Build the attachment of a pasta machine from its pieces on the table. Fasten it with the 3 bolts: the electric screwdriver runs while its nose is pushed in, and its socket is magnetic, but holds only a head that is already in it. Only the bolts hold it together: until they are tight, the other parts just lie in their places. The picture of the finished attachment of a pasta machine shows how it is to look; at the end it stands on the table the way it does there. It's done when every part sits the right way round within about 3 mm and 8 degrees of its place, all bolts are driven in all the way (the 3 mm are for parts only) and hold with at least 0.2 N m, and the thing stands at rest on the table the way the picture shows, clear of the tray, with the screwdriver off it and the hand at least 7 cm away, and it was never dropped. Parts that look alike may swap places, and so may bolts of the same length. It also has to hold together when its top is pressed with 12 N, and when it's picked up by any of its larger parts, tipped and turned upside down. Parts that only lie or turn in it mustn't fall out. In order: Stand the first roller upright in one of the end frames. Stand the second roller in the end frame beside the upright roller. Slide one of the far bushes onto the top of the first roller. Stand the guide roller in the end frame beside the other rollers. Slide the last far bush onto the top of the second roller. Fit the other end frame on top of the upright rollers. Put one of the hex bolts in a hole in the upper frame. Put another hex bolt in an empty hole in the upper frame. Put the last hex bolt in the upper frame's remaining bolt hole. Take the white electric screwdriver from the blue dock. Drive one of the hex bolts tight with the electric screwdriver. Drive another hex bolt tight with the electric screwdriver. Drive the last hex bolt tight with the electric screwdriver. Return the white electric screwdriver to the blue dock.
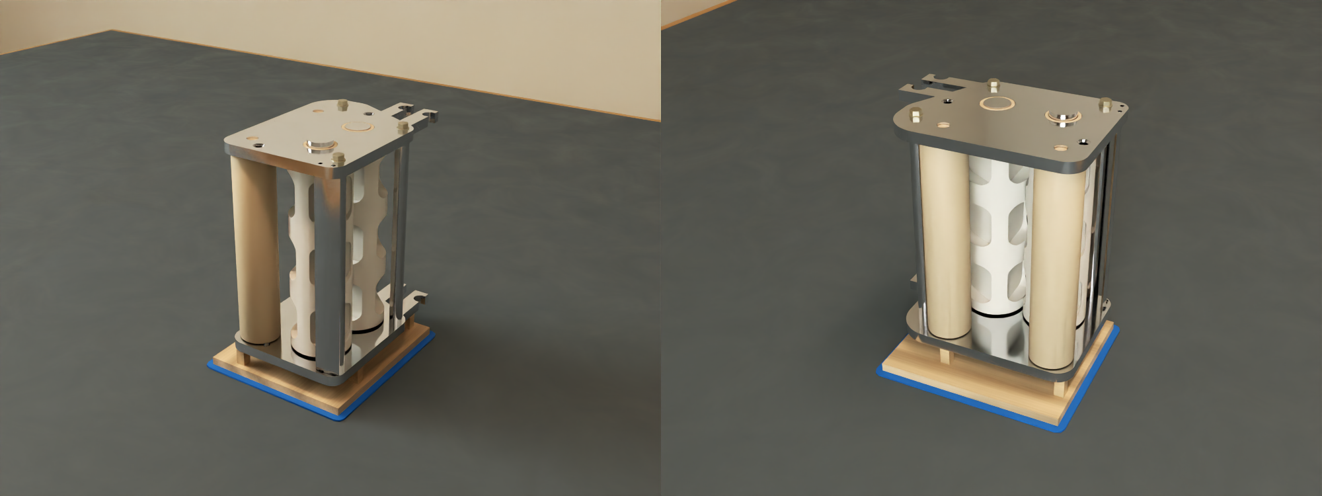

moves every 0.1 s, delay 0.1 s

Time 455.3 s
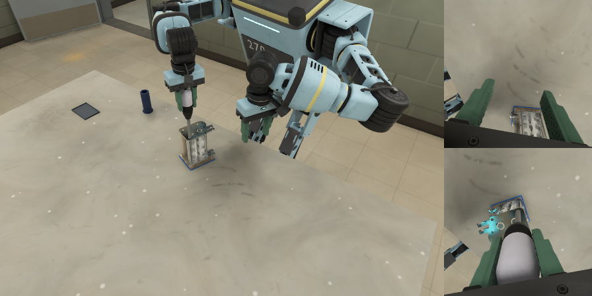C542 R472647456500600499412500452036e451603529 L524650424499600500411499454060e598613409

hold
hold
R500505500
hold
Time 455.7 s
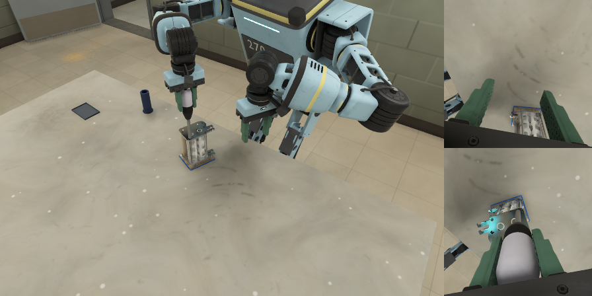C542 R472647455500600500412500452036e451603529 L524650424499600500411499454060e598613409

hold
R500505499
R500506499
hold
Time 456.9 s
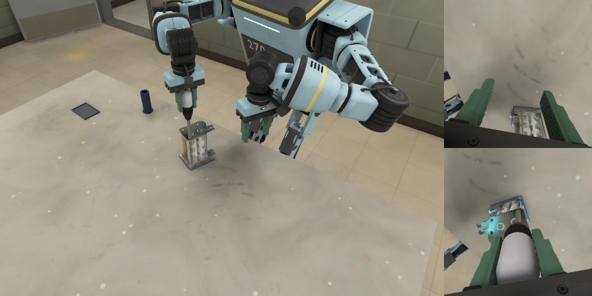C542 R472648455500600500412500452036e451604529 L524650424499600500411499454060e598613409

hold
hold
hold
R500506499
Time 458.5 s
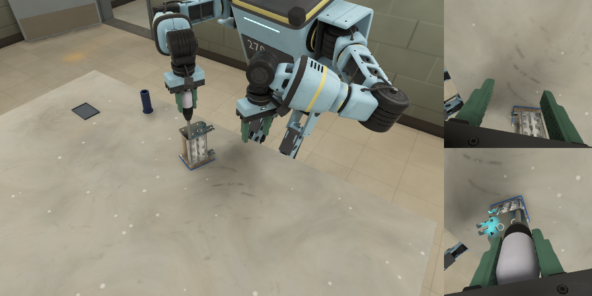C542 R472648455500600500412500452036e451604529 L524650424499600500411499454060e598613409

R499506500
hold
hold
hold
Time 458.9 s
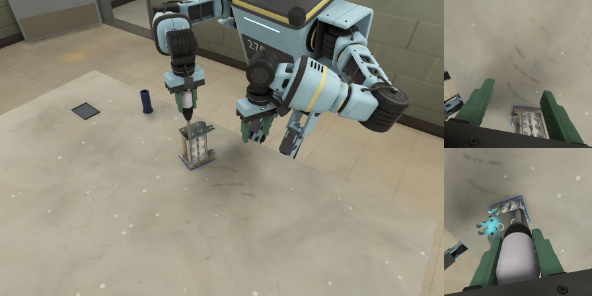C542 R472648456501600499412500452036e451604530 L524650424499600500411499454060e598613409

R500506499
hold
hold
hold
hold
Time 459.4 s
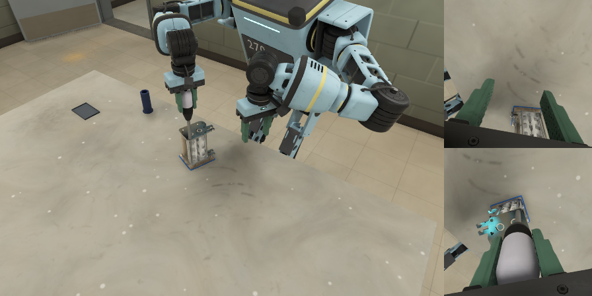C542 R472648455500600500412500452036e451604529 L524650424499600500411499454060e598613409

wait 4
R500505500
R500504500
R500501500
R499495501
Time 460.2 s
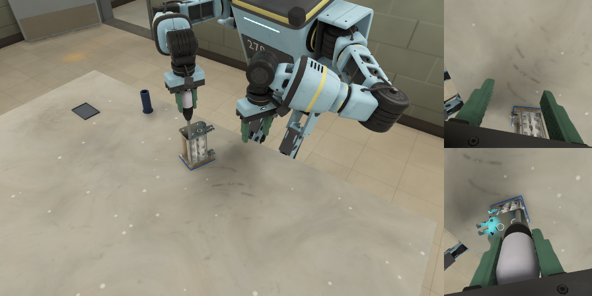C542 R472648455500600499412500452036e451604529 L524650424499600500411499454060e598613409

R497489505
R492484512
R486480521
R481484530
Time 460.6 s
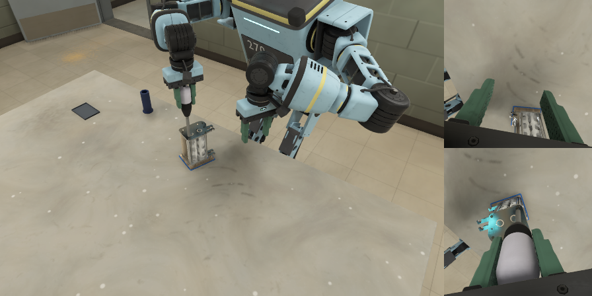C542 R470644458500600499412500452036e449602532 L524650423499600500411499454060e598613409

R475488536
R473492540e475491540
R473494543e477488544
R473496544
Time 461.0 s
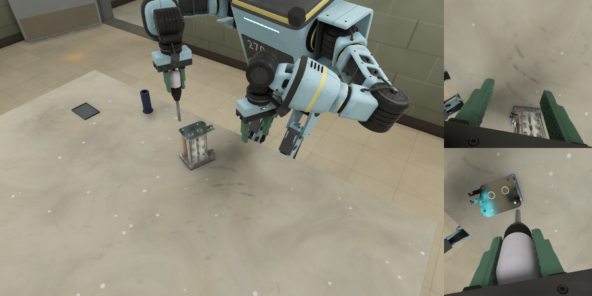C542 R460639472500600499412500452036e439599546 L524650423499600500411499454060e598613409

R472497545
R472499545
R471498544
R471501544
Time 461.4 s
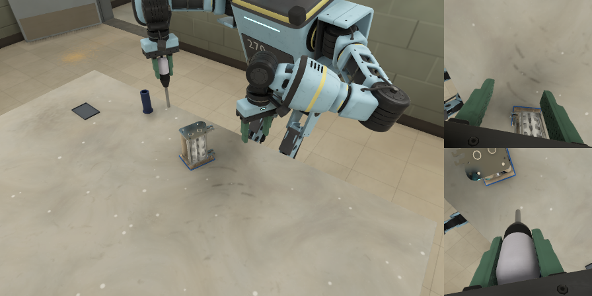C542 R448637492501600499412500452036e431599566 L524650423499600500411499454060e599613409

R472504543e493503546
R472505542
R473505543
R474505543
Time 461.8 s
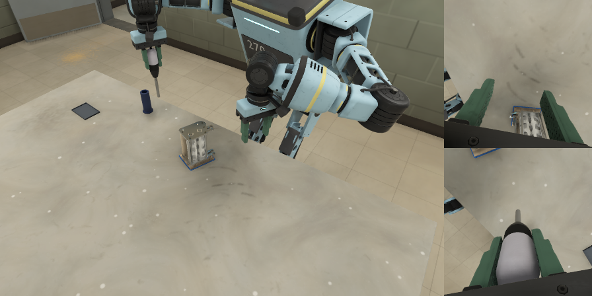C542 R436639510501600499412500452036e428601586 L524650424499600500411499454060e598614409

R474509542
R474513541
R473515539
R475517537e509505534
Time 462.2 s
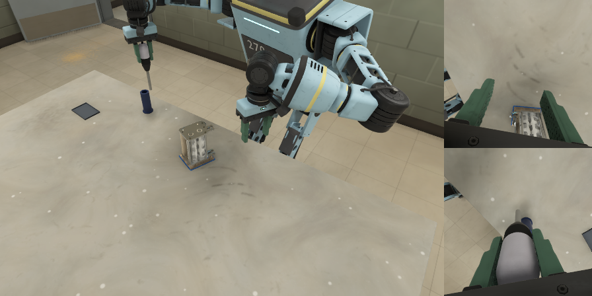C542 R424643529501600499412500452036e429604605 L524650424499600500411499454060e598613409

R478519533
R483522525
R489526517
R494529509
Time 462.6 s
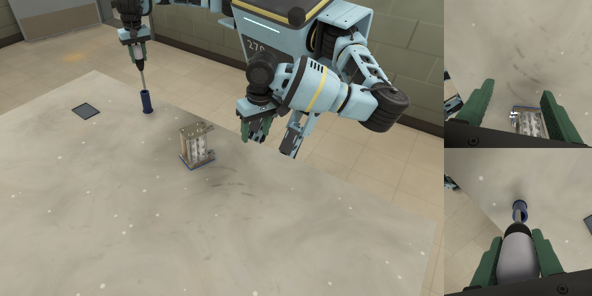C542 R415652542501600499412500452036e433607617 L524650424499600500411499454060e598613409

R498532504
R500534502500500501500
R500535501
R500533500
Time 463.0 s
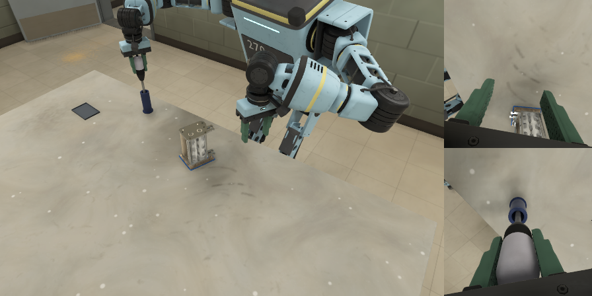C542 R413666545500600499412500452036e434611620 L524650423499600500411499454060e598613409

R501528500
R501519500
R500511500
R500505500
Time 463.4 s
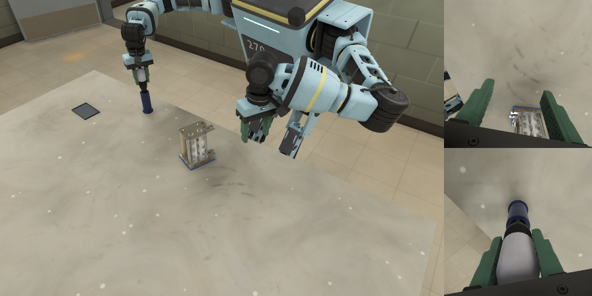C542 R413678545500600499412500452036e434615620 L524650423499600500411499454060e598613409

hold
hold
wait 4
R500500500
R500502500
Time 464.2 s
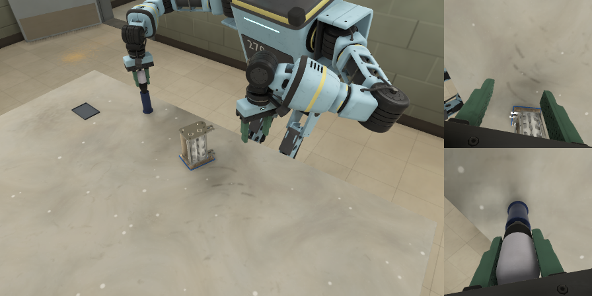C542 R413680545500600499412500452036e434616620 L524650423499600500411499454060e598613409

R500504500
R500504500
R500499500
hold
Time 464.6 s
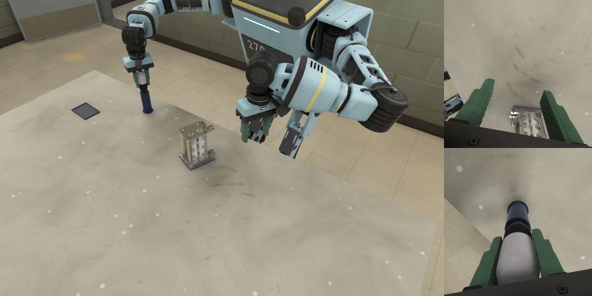C542 R413681546500600500412500452036e434616619 L524650424499600500411499454060e598613409

hold
hold
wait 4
R501500499500500500516
hold
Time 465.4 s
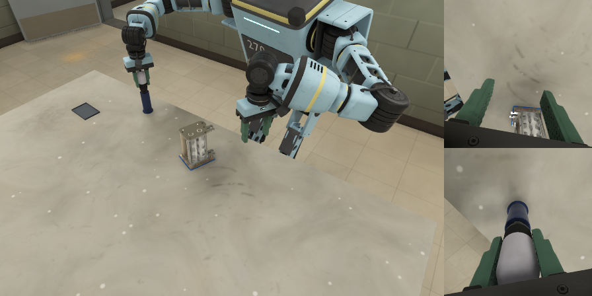C542 R413681545500600499412500452036e434616620 L524650423499600500411499454060e598613409

hold
hold
R500499501
R500497501
R500492500
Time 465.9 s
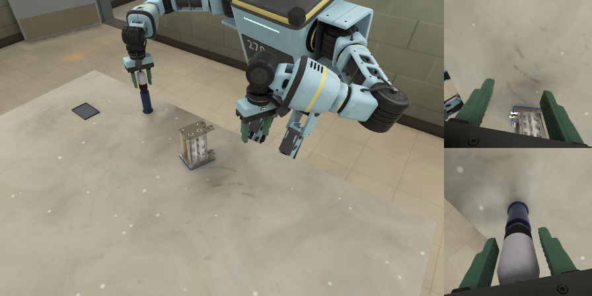C542 R413681545500600499412500452052e434616620 L524650423499600500411499454060e598613409

R500484500
R500475500
R500467500
R500464500
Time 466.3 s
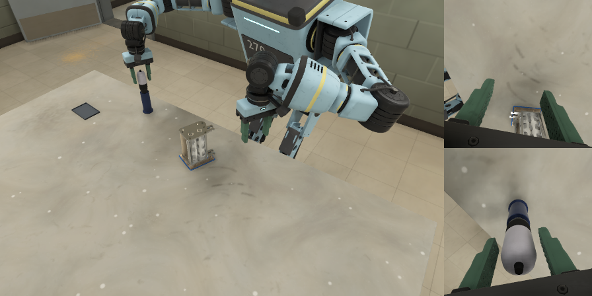C542 R413672545500600499412500452052e434613620 L524650423499600500411499454060e598613409

R499465500
R500470499
R500479499
R500488500
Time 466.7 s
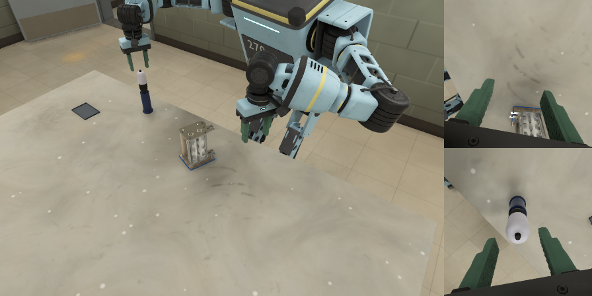C542 R413659545500600499412500452052e434610620 L524650423499600500411499454060e598613409

R500495501
hold
hold
hold
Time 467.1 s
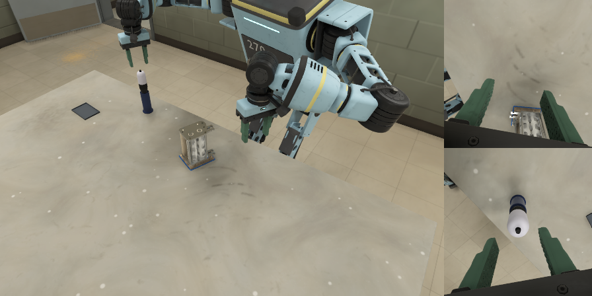C542 R413656545500600500412500452052e434610620 L524650423499600500411499454060e598613409

hold
hold
hold
hold
